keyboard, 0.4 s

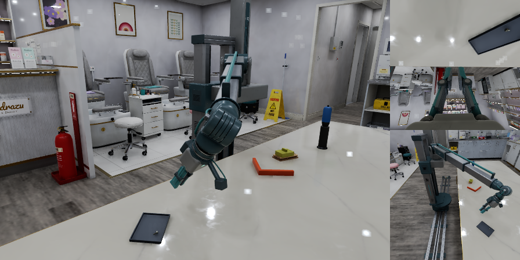R -45 331 662, -47 79 39, -64 0 -77, 13. Base. Camera 425, 0 27 96, 100 0 0

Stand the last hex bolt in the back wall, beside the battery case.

> a17 f5 s40 i1 q27 j5
